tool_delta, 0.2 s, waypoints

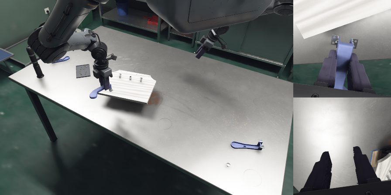R 327 693 1150, -41 91 12, -27 0 -96, 40. L -213 717 866, 0 100 0, 69 0 -72, 23. Base. Camera 900, 1 68 74, 100 -1 0

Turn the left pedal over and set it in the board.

R502499498500500500500 L503502500500500500477 B480437391
